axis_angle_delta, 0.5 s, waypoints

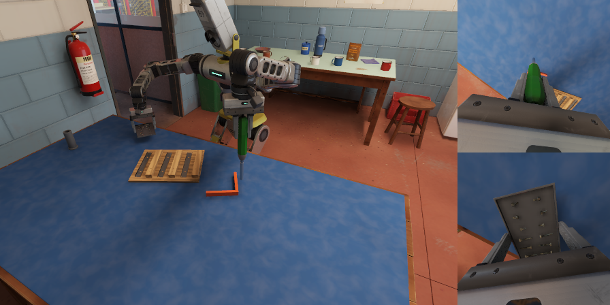R 412 -278 60, 0 1 -100, 92 -38 0, 96. L 466 498 351, 0 1 -100, 80 -60 0, 28. Base. Camera 977 959 734, -59 -60 -55, -71 70 -1

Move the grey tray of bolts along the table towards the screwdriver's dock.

right position: -0.1 -0.2 -3.5; rotation: 0.00 0.00 1.00 2.5; gripper: 8.6
left position: -0.1 0.0 0.1; gripper: 0.0
